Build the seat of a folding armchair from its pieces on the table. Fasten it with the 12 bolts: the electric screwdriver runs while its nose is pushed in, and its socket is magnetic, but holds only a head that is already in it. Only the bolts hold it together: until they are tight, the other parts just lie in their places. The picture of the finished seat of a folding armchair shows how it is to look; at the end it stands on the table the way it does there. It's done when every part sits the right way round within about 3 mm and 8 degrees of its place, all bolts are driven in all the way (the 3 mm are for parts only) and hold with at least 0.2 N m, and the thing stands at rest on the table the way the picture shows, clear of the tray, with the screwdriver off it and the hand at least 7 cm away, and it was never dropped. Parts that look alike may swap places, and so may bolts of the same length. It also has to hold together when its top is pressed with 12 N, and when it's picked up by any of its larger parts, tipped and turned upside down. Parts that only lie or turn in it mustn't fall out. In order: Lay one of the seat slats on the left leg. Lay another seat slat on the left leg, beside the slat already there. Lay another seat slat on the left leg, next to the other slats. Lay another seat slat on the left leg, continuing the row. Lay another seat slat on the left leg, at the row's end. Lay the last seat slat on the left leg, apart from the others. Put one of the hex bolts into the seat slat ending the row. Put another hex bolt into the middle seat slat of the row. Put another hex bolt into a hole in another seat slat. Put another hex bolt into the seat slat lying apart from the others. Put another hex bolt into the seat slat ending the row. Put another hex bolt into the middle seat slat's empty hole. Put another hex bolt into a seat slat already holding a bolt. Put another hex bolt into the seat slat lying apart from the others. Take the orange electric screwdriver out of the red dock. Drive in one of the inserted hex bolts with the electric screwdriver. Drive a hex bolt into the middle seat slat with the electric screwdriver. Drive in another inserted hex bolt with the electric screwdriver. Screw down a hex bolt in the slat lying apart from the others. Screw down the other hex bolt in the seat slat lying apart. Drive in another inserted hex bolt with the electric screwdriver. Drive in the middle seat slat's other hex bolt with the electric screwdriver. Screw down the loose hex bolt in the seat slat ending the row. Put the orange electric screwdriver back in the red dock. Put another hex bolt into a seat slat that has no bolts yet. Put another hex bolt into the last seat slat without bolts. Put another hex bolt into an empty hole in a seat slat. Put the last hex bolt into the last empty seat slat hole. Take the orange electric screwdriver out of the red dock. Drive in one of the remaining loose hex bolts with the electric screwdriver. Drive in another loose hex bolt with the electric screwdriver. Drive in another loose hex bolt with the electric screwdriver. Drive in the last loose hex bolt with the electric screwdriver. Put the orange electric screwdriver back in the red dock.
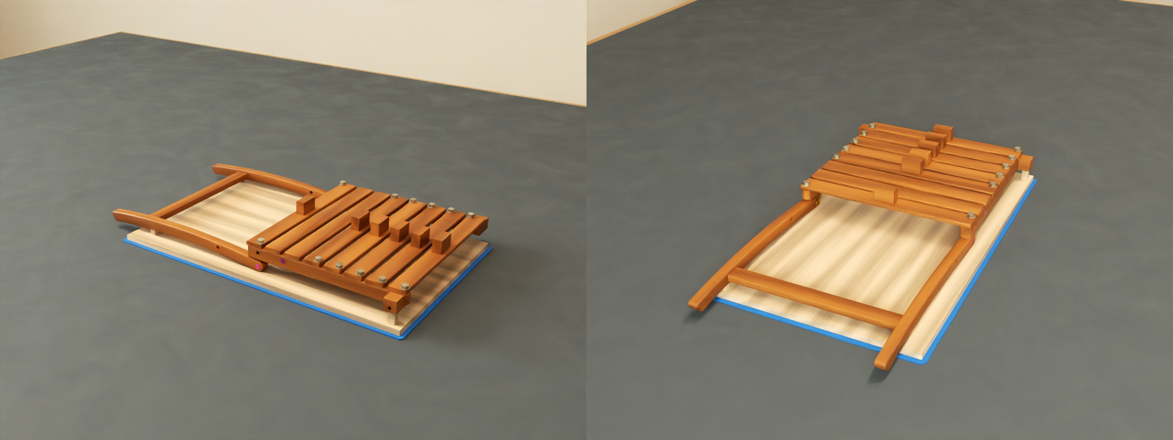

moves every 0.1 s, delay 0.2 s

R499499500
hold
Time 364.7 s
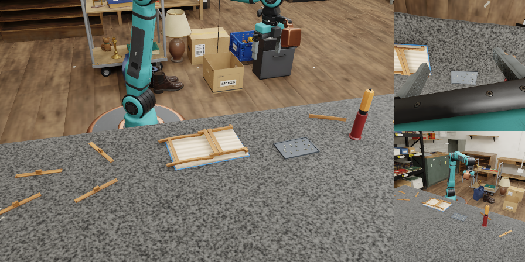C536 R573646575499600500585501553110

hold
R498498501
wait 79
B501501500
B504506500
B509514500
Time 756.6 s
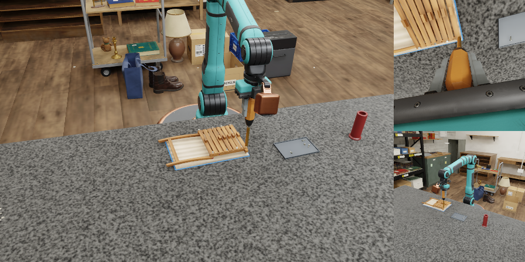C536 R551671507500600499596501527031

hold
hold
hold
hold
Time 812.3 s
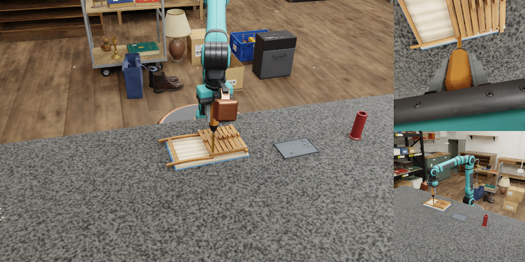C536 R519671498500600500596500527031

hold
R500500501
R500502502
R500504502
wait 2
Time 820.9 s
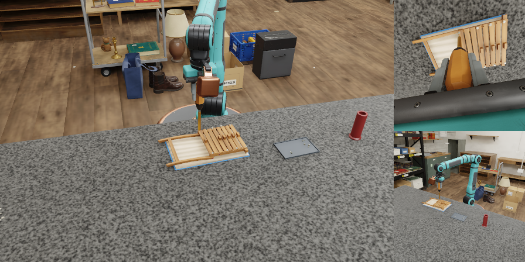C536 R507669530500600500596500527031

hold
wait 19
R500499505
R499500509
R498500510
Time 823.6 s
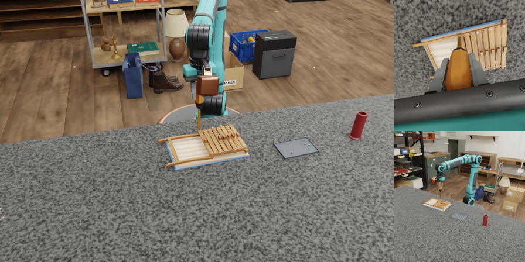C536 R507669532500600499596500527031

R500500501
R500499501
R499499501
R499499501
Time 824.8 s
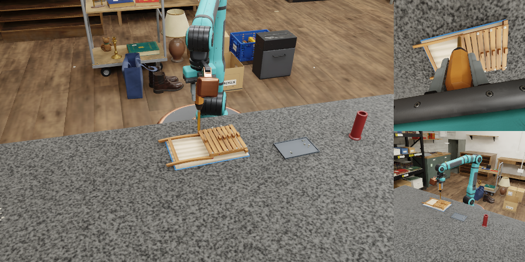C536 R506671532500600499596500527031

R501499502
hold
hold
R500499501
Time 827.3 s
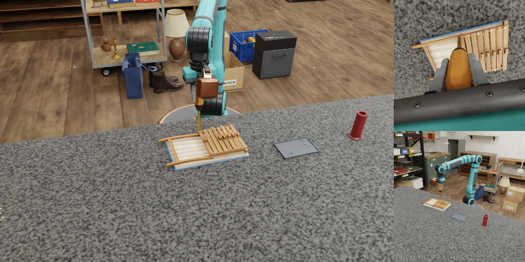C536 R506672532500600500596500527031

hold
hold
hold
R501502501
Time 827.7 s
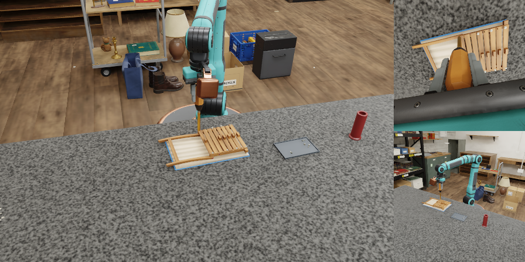C536 R506672532500600500596500527031

R501503501
hold
R500502501
hold
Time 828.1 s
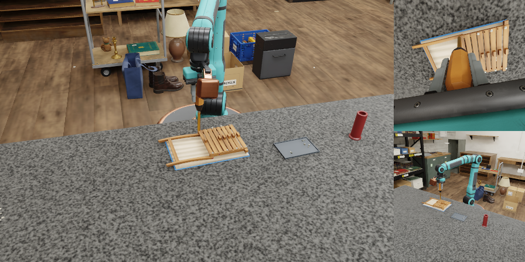C536 R507672532500600500596500527031

hold
R500502501
hold
hold
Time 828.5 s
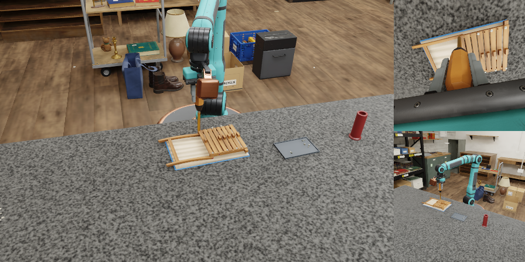C536 R506672532500600500596500527031

hold
R500502501
hold
hold
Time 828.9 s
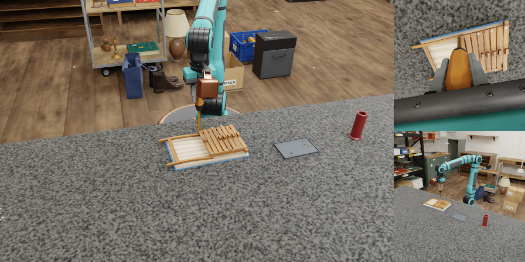C536 R506672532500600500596500527031

hold
hold
hold
hold
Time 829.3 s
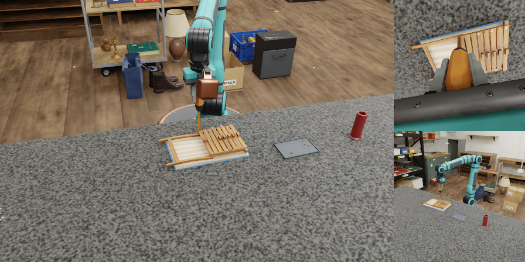C536 R506672532500600500596500527031

R500502501
hold
hold
hold
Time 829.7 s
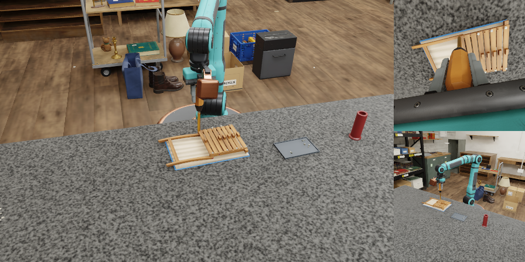C536 R506673532500600500596500527031

hold
hold
hold
hold
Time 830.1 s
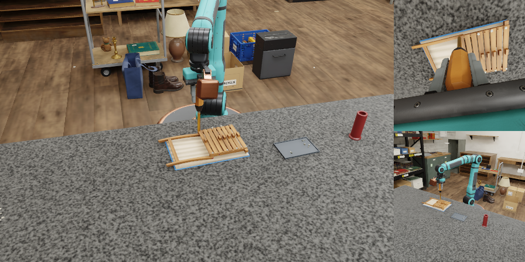C536 R506673532500600500596500527031

hold
hold
R500501501
R501491501
R501478502
R501476502
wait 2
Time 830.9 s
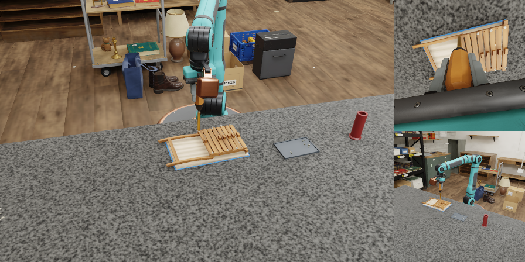C536 R507668532500600500596500527031

hold
hold
hold
hold
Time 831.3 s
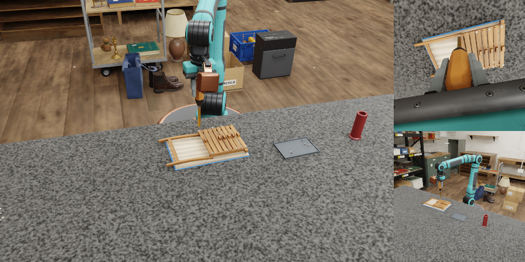C536 R507666532500600500596500527031

hold
hold
hold
hold
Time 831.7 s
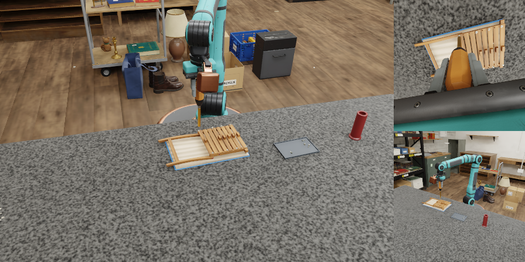C536 R507666533500600500596500527031

hold
hold
hold
hold
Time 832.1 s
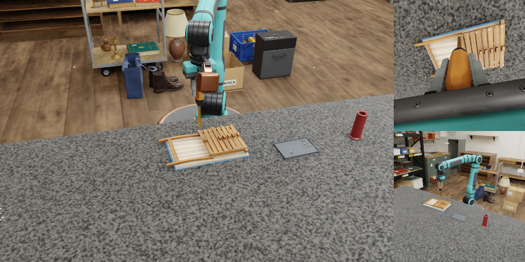C536 R507666533500600500596500527031

hold
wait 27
R504498502
R511498502
R521499503
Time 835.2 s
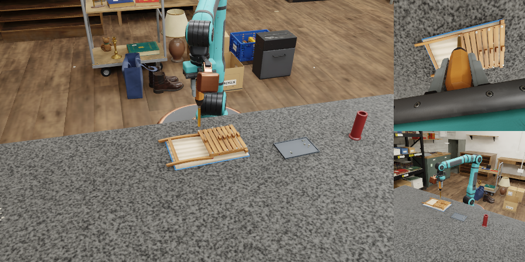C536 R507666533500600500596500527031

R530500505
R533502506
R527504505
R517505503
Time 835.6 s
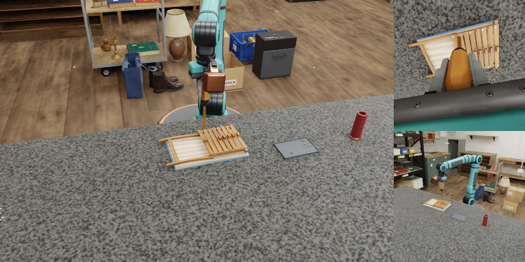C536 R515667533500600500596500527031

hold
hold
R500498501
hold
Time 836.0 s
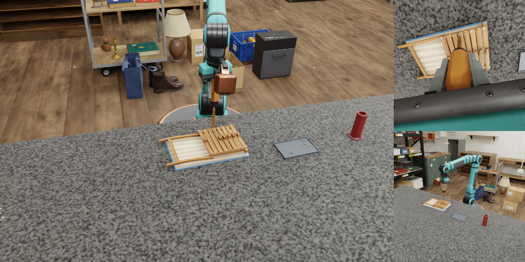C536 R521669534500600500596500527031

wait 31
R499499503
R497499507
R496500508
R497500507
hold
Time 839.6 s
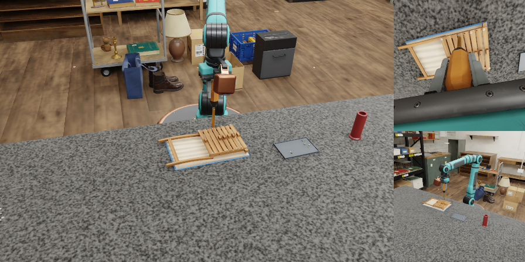C536 R520669536500600499596500527031

R499501502
R500501501
R500501501
hold
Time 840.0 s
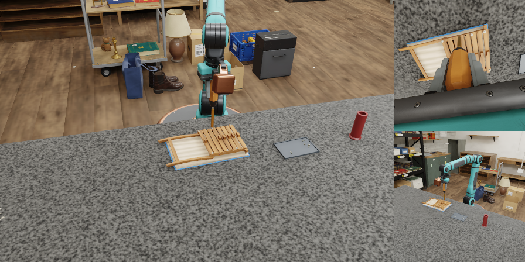C536 R520670536500600500596500527031

hold
hold
R500499501
hold
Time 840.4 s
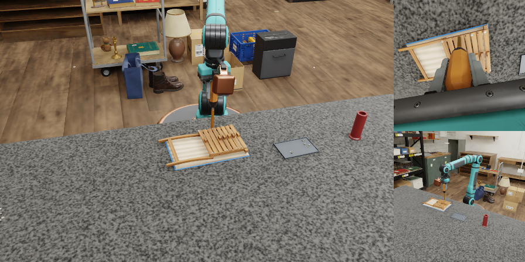C536 R520671536500600500596500527031

hold
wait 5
R500499501
R500501501
R500504501
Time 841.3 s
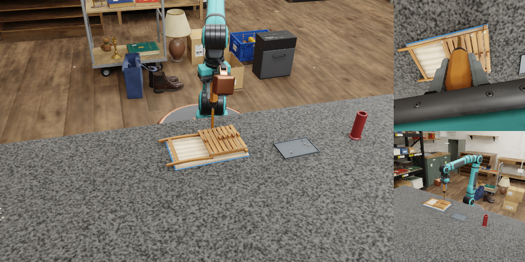C536 R520671536500600500596500527031

R500505501
R500503501
hold
hold
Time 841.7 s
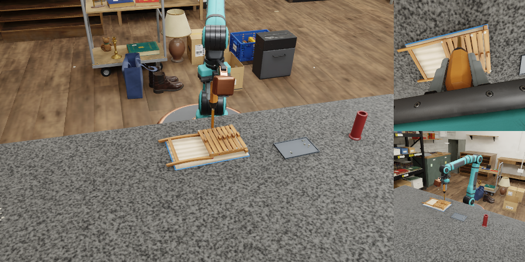C536 R520672536500600500596500527031

hold
R499501501
hold
hold
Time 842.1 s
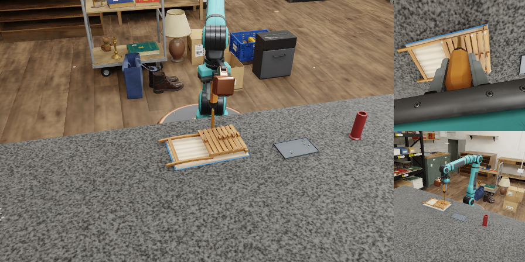C536 R520672536500600499596500527031

R500502501
hold
hold
hold
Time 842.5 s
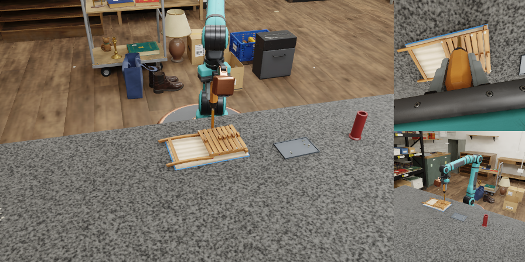C536 R520672536500600500596500527031

hold
hold
hold
hold
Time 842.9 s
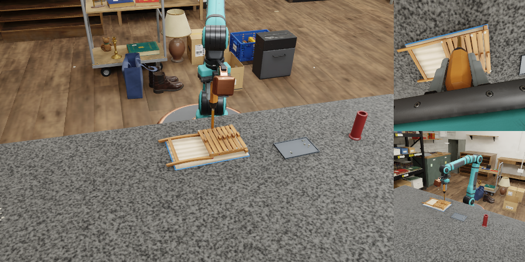C536 R520672536500600500596500527031

hold
hold
hold
R499502501
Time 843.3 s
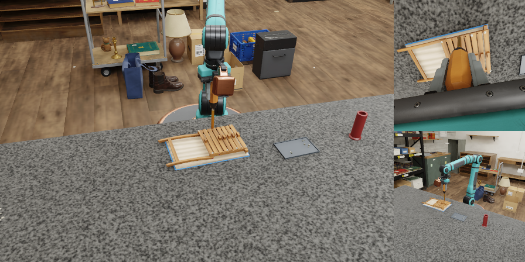C536 R520672536500600500596500527031

hold
hold
R500502501
hold
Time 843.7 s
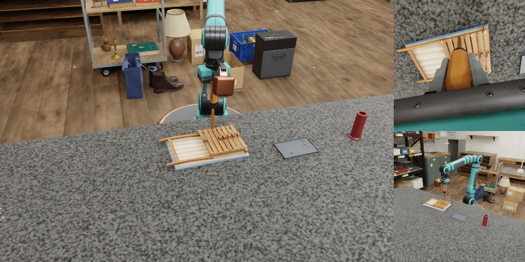C536 R520672536501600499596500527031

hold
hold
hold
R500502501
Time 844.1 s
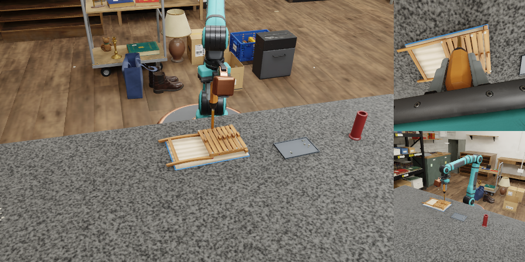C536 R520672536500600499596500527031

hold
hold
R499502501
hold
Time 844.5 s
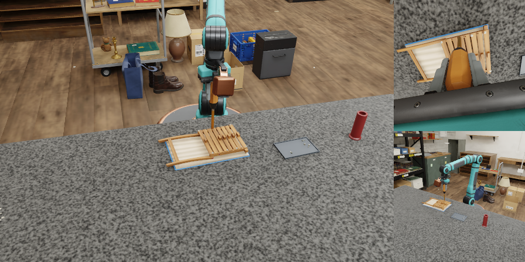C536 R520672536500600499596500527031

hold
hold
R500502501
hold
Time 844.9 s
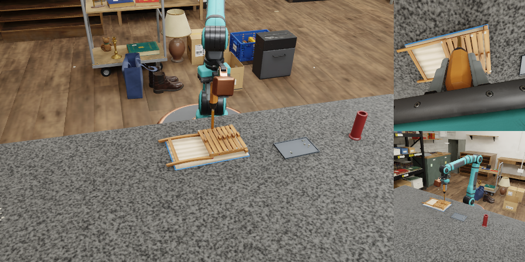C536 R520672536500600499596500527031

hold
hold
hold
hold
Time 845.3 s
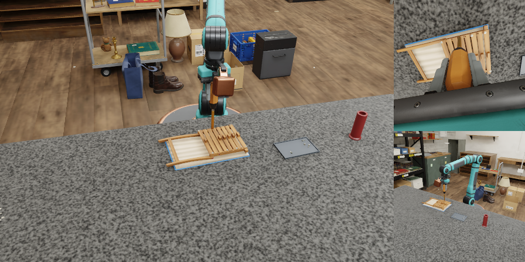C536 R520672536500600499596500528031

R499502501
hold
hold
R500502501
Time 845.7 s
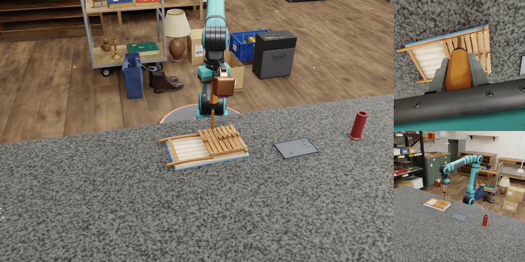C536 R520673536500600499596500527031

hold
hold
hold
hold
hold
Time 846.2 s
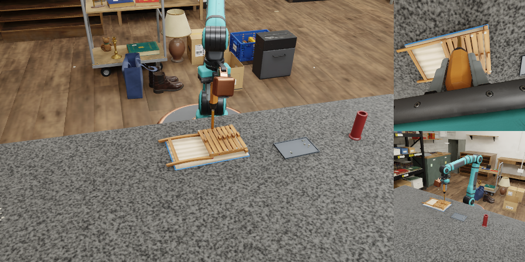C536 R520673536500600499596500527031

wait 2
R500495500
R500483500
R500477501
R500480501
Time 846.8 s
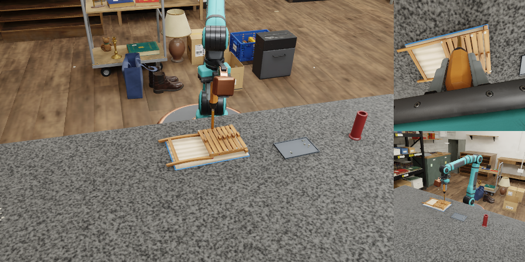C536 R520671536500600500596500527031

hold
R500497501
hold
hold
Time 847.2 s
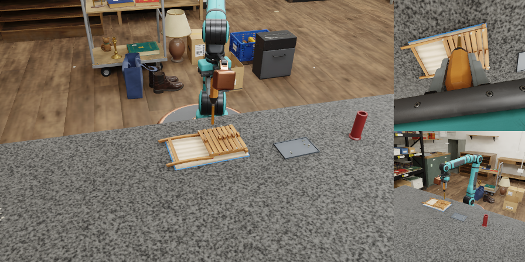C536 R520666536500600500596500527031

R500498501
hold
hold
hold
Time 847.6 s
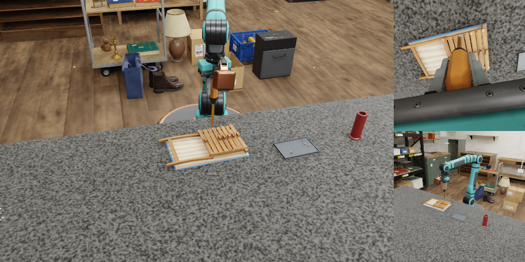C536 R520666536500600500596500527031

R504498501
R515499501
R524502502
R526506502
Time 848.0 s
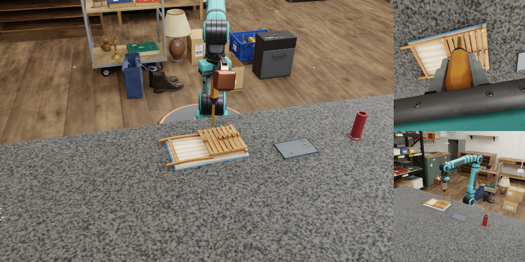C536 R521666536500600500596500527031

R520507502
R511504501
hold
hold
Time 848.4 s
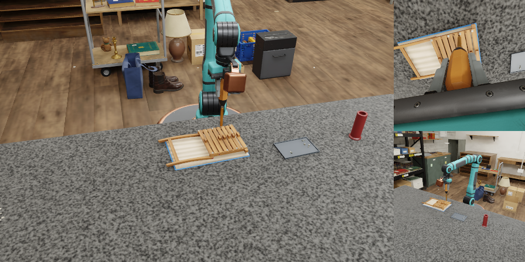C536 R530669536500600500596500527031

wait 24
R499498504
R498499508
R498499509
R499499507
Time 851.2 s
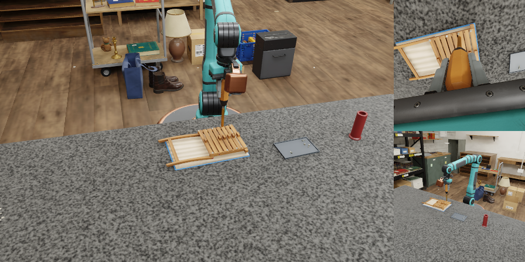C536 R530669537500600500596500527031

R499500504
R499501502
R499501501
R500500501
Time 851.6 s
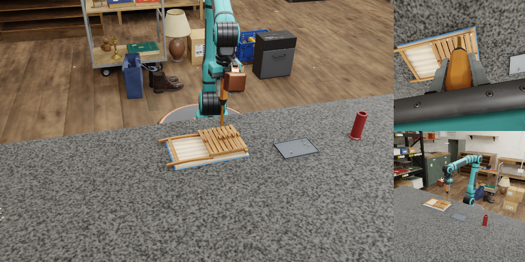C536 R529670539500600500596500527031

hold
R501499502
hold
R499499501
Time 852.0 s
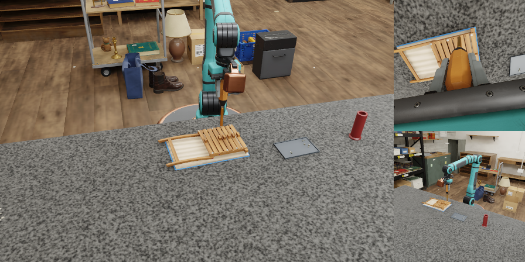C536 R529670539500600499596500527031

R499499500
R500498500
hold
R500498502
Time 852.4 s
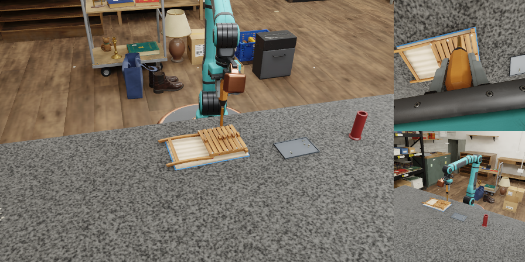C536 R529671539500600500596500527031

hold
hold
hold
hold
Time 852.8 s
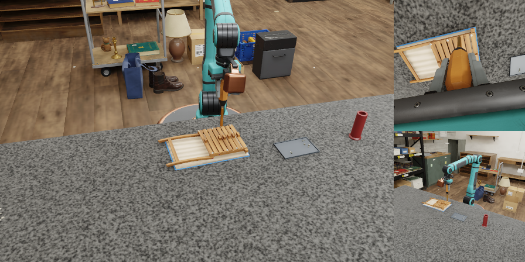C536 R529671539500600499596500527031

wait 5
R500500500
R500502500
R500504500
R500505501
R500503501
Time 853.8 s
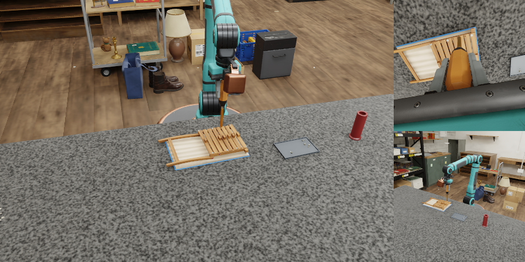C536 R529671539500600500596500527031

R500501501
hold
hold
hold
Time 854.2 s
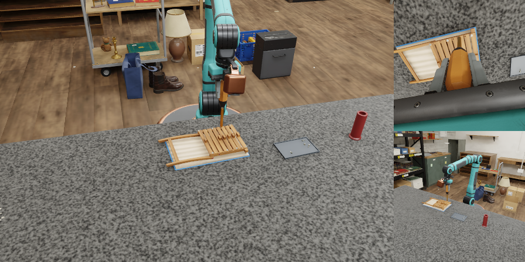C536 R529672539500600500596500527031

hold
R500502501
hold
hold
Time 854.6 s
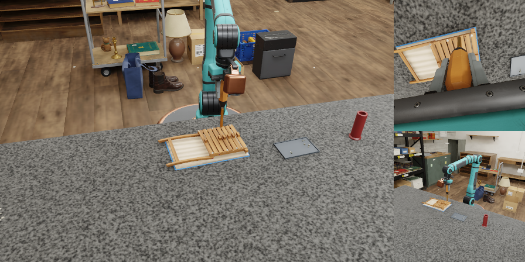C536 R529672539500600500596500527031

hold
hold
hold
hold
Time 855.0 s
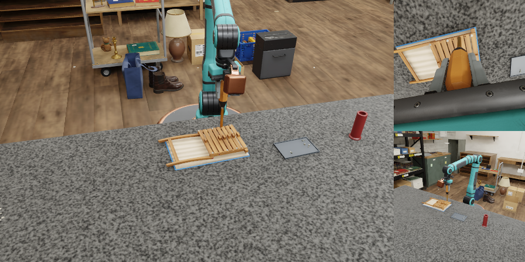C536 R529672539500600500596500527031

hold
hold
hold
hold
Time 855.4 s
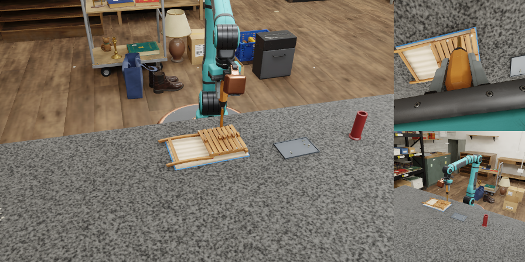C536 R529672539500600500596500527031

hold
hold
R499502501
hold
